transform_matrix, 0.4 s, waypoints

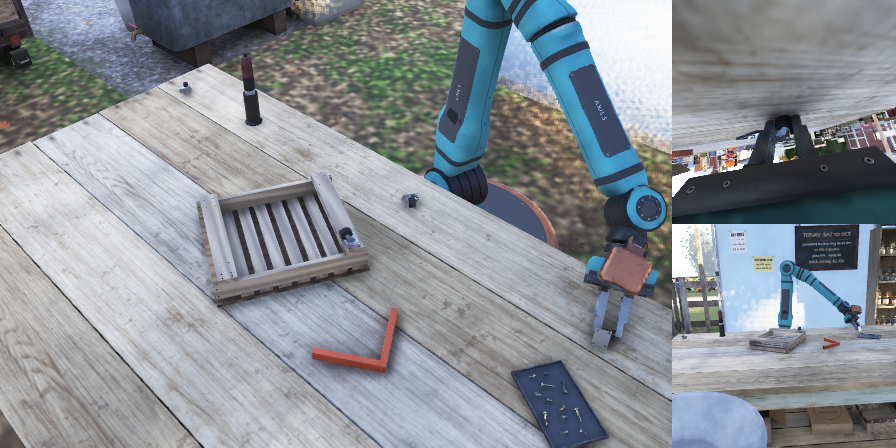R 357 529 19, 72 30 -62, -39 92 0, 23. Base. Camera 1161 638 889, -52 -52 -68, -70 72 -1
matrix: -0.569 -0.391 0.723 0.357 -0.245 0.920 0.304 0.529 -0.785 -0.004 -0.620 0.019; gripper: 0.023
base: 0.000 0.000 0.000

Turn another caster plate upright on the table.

matrix: -0.724 -0.391 0.568 0.358 -0.310 0.920 0.238 0.529 -0.616 -0.004 -0.788 0.032; gripper: 0.021
